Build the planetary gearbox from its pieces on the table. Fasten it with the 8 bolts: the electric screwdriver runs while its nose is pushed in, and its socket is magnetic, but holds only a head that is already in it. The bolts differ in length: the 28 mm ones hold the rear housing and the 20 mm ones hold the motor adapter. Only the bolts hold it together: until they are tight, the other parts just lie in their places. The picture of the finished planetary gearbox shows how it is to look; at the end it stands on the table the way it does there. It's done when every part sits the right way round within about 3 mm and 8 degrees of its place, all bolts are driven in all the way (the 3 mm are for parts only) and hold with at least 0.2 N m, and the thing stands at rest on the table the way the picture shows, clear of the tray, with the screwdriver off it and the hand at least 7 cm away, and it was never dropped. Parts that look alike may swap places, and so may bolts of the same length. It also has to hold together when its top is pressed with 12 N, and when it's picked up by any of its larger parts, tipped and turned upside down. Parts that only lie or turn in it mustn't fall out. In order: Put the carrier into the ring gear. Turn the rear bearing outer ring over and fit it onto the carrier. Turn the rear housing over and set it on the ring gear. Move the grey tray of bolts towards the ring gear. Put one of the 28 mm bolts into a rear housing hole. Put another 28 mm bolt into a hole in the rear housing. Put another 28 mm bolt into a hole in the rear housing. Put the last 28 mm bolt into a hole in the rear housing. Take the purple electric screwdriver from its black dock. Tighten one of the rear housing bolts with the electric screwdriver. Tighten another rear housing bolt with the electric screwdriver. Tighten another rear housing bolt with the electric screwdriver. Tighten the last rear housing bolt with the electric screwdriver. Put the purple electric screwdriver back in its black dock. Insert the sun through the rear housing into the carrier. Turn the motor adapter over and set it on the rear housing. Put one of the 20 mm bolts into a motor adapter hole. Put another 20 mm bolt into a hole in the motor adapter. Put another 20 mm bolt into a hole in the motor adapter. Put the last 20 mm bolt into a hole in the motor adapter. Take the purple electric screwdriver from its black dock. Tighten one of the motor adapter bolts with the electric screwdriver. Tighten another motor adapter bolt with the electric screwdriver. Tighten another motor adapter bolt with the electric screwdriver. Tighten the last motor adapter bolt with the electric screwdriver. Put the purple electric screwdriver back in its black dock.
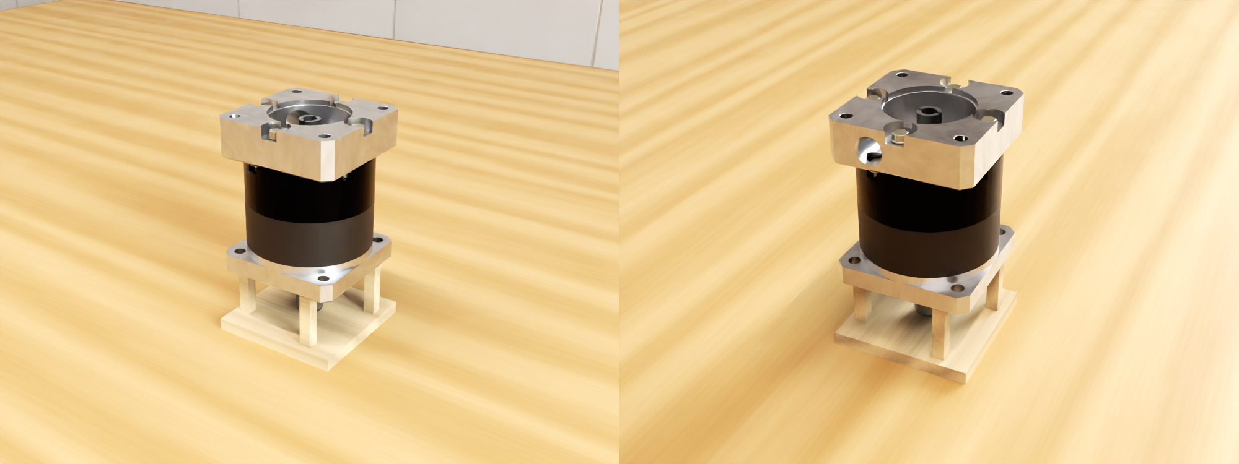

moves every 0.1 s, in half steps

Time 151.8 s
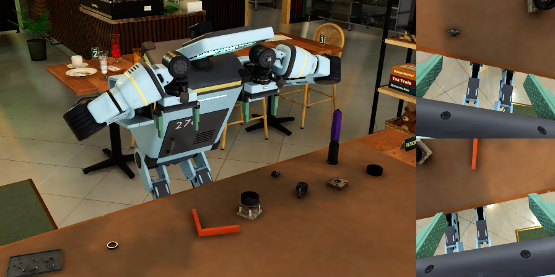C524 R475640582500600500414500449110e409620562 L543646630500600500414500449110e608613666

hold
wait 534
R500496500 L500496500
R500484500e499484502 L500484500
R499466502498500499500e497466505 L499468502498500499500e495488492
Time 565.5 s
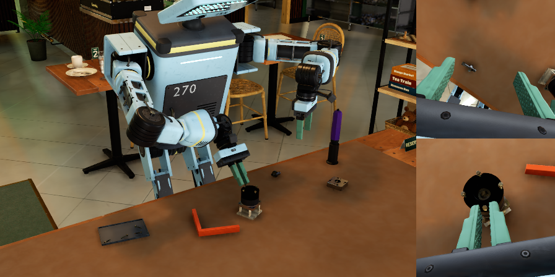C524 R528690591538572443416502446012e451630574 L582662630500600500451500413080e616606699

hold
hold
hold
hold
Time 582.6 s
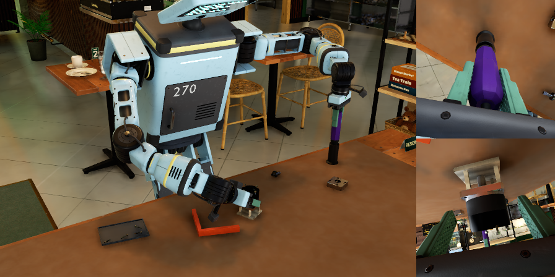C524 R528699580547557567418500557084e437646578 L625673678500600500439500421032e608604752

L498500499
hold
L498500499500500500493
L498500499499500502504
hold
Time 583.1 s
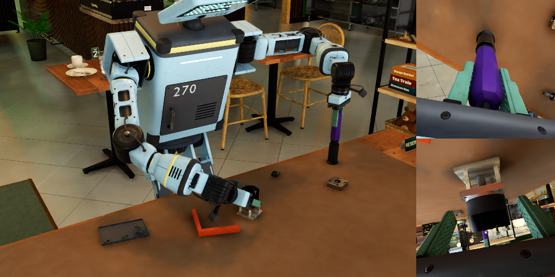C524 R528699580547557567418500557084e437646578 L625673678500600500439500421032e608604752

hold
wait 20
R502504504 L498492499
R506508506 L497484501
R511512513 L497466501
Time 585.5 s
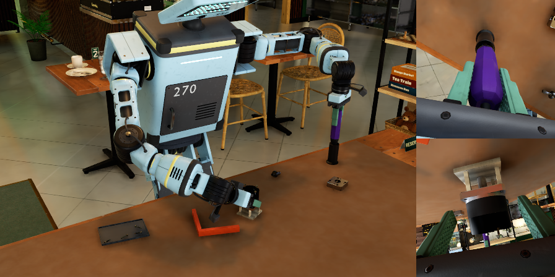C524 R529700581547557567418500557084e437647578 L625671679499600500439499421032e608604752

R515516518 L498446499
R515520521 L498432499
R514522523 L495428497
R512516519 L488432488
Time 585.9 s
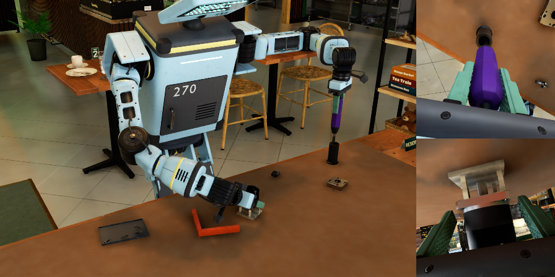C524 R533704586547557567418500557084e440649580 L624657678499600500439499421032e607603753

R506510513 L478440475501498498500
L462456458500496500500
R499504502500500500493 L445470445498494503500
L438482436500490500500e523494444
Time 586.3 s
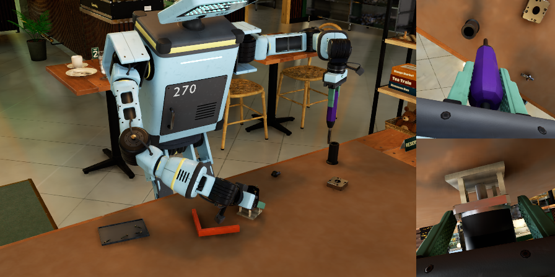C524 R533705587547557567418500557077e441650581 L615649669500600500442500418032e610603747

Re501496498 L432486431500490500500
R502498501500500500493 L430488427500490500500e524492423
R496508502502500501500e496508495 L427496427502490501500
R503490495499500497493 L429486424498490499500e517484414
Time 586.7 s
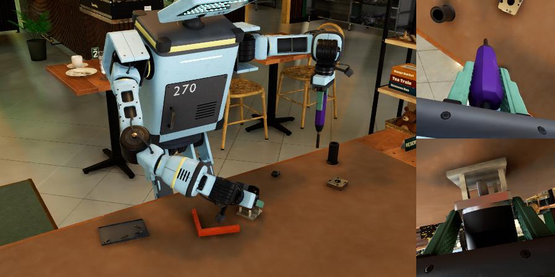C524 R533704587547557567418500557063e441648581 L600647653500600501449500414032e615602730

L428498426500492500500
R501494498498500499493 L432488423497492501500
L433496426499490502500
R499502502500500500493 L434496427500490500500
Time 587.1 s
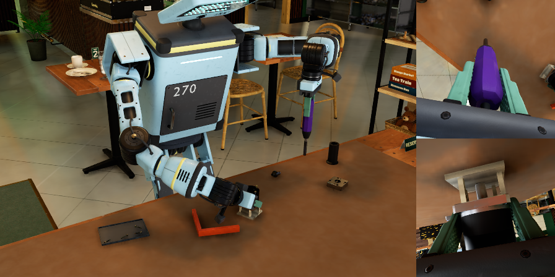C524 R533705587547557567418500557060e441649581 L585646637500600500455500411032e617601709

L434494424500490500500e488490401
L429492424500490500500
R499502502500500500504 L425492426498490499500
L427494427498492499500
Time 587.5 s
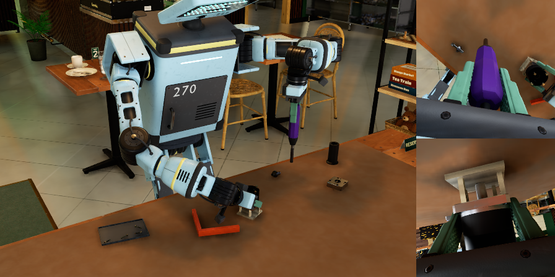C524 R533705587547557567418500557060e441649581 L570645620500600500462500408032e613599687

L433494426500492500500e460490408
L434492424500490500500
L432490423497490501500
L430490427497490501500
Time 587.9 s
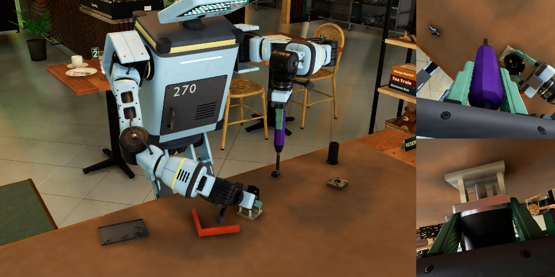C524 R533705587547557567418500557060e441649581 L555644604500600500468500405032e603597667

R501504503 L432490431498490499500e441488424
L436496435498492499500
R500504500 L444504442500492500500
L461512457
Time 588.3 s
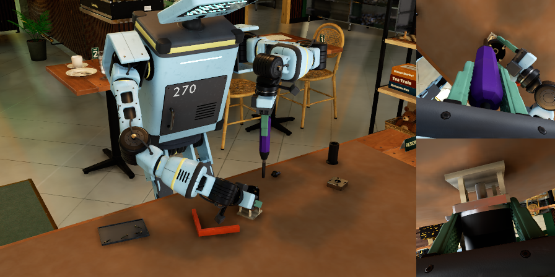C524 R533705587547557567418500557060e441649581 L542644591500600500475500403032e590596653

L474514470500496500500
L486514484
L494512494
L500506500
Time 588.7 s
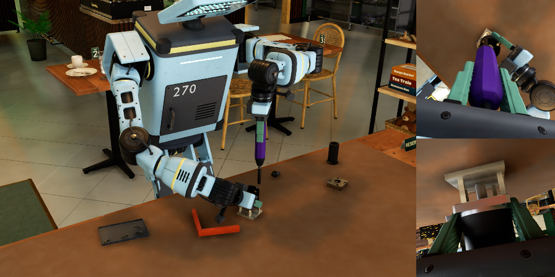C524 R533705587547557567418500557060e441649581 L539648588500600500476500403032e586598649

hold
hold
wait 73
L499498502
hold
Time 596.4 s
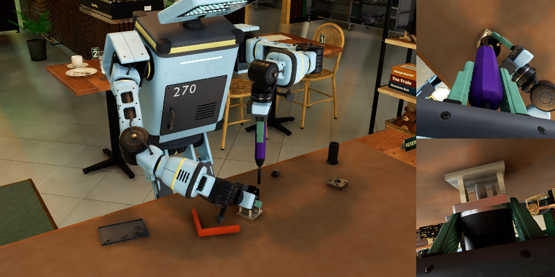C524 R533705587547557567418500557060e441649581 L539648588500600500476500403032e586598649

L496498502
L493498503
L492500502
L493502500
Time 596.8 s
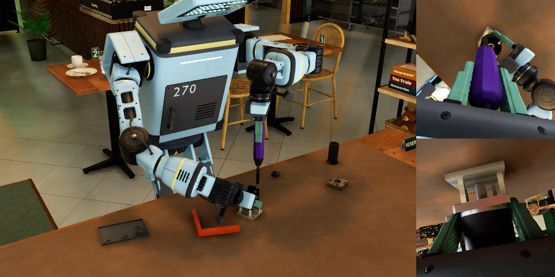C524 R533705587547557567418500557060e441649581 L538648589500600500476500403032e586599649

L495502501
L497502501
L500504500
L500504500
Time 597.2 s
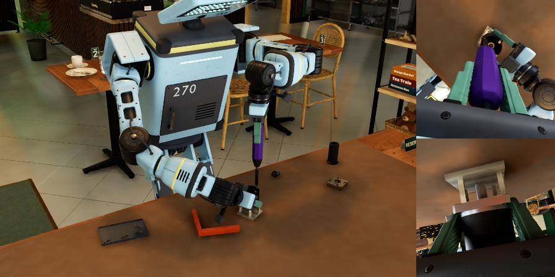C524 R533705587547557567418500557060e441649581 L537649589500600500476500403032e586599648

hold
L500500500e502494504
L500502500
L500502500
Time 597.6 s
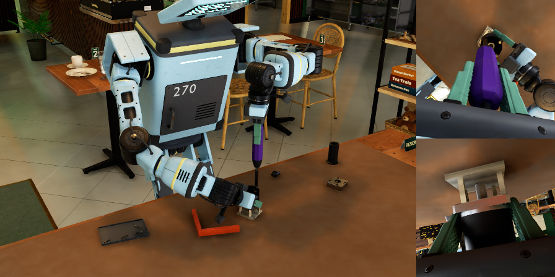C524 R533705587547557567418500557060e441649581 L537650589500600500476500403032e586599649

L500504500
L500504500
L500506500
L500508500
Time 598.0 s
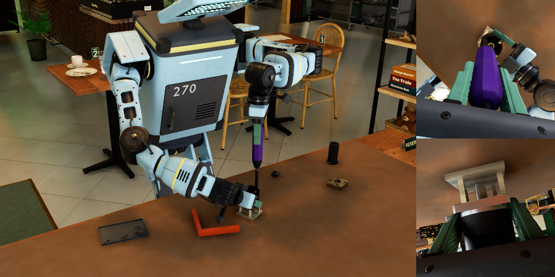C524 R533705587547557567418500557060e441649581 L537650589500600500476500403032e586599648

L500508500
L502510501
L502510501
L503510499
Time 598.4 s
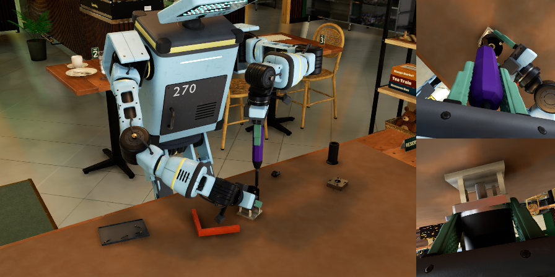C524 R533705587547557567418500557060e441649581 L537651589501600500476500403032e586599649

L500510500
L498508499500500500500
hold
hold
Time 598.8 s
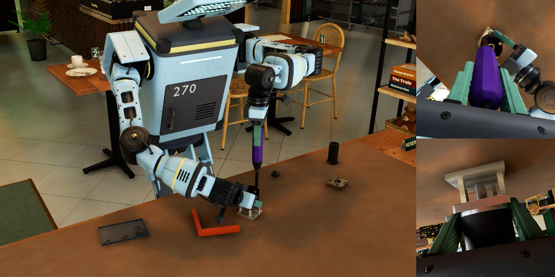C524 R533705587547557567418500557060e441649581 L537651589501600500476500403032e586600648

hold
hold
hold
L502506501
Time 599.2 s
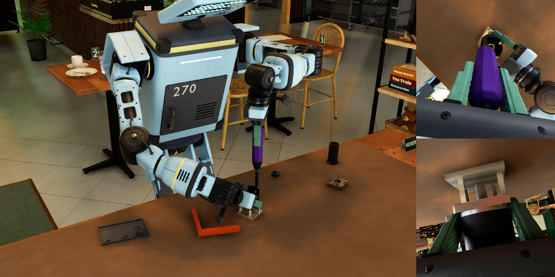C524 R533705587547557567418500557060e441649581 L537651589501600500476500403032e586600648

hold
hold
L500508500
hold
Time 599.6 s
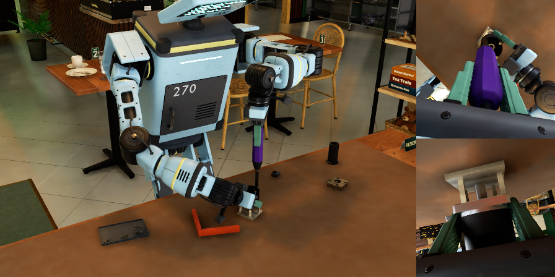C524 R533705587547557567418500557060e441649581 L537651589501600500476500403032e586600649

hold
L503506499
hold
hold
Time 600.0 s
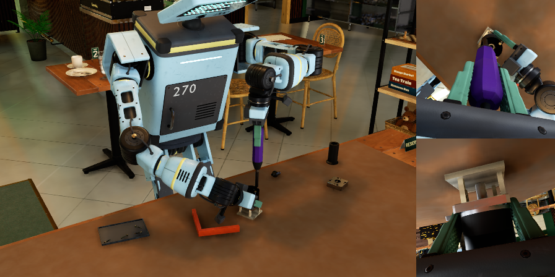C524 R533705587547557567418500557060e441649581 L537651589500600500476500403032e586600649

hold
L501508498
hold
L500508500
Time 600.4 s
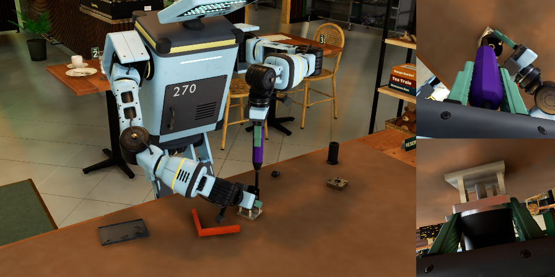C524 R533705587547557567418500557060e441649581 L537652589500600500476500403032e586600649

hold
hold
hold
L502506501
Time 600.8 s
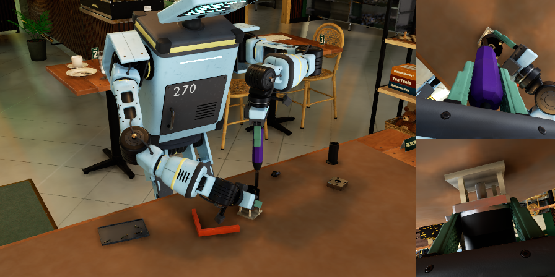C524 R533705587547557567418500557060e441649581 L537652589500600500476500403032e586600649

hold
hold
hold
hold
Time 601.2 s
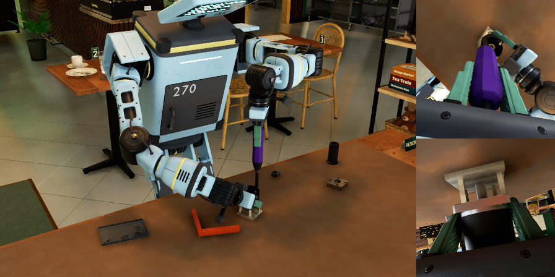C524 R533705587547557567418500557060e441649581 L537652589500600500476500403032e586600649

hold
L501506498
hold
L502508501
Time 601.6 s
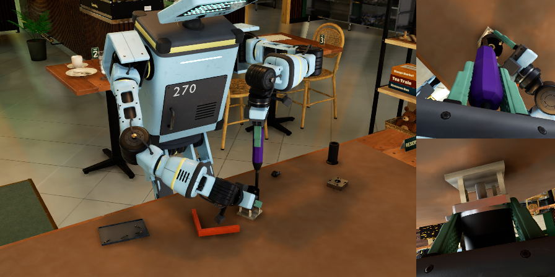C524 R533705587547557567418500557060e441649581 L537652589500600500476500403032e586600649

hold
hold
hold
hold
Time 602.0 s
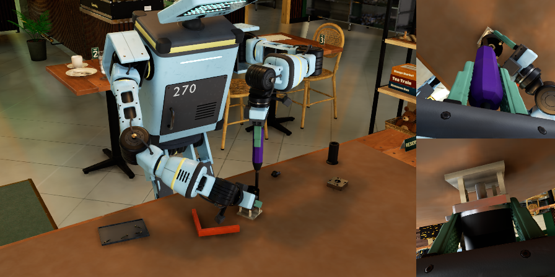C524 R533705587547557567418500557060e441649581 L537652589500600499476500403032e586600649

L500508500
hold
hold
hold
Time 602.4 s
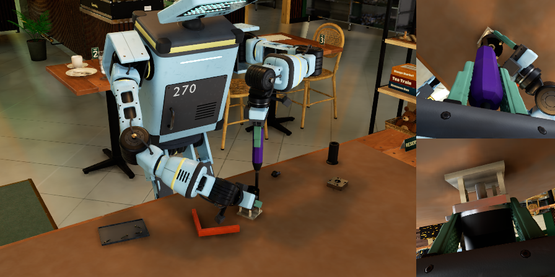C524 R533705587547557567418500557060e441649581 L537652589500600500476500403032e586600649

hold
L500506500
hold
hold
